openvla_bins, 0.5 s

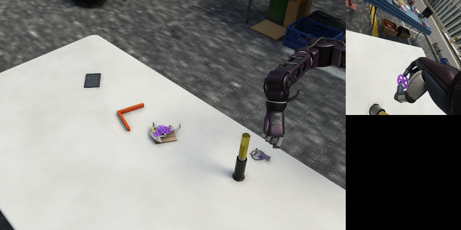R 325 86 1235, -4 65 76, -5 76 -65, 15, tips 14 20 91, 14 58 91, 5 37 56, -8 35 50, -18 34 46. Base. Camera 1164, 1 -75 -66

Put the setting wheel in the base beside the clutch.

128 128 128 128 128 128 37 128 128 128 128 128 128 128 128 128 128 128 128 128 128 128 114 25 128
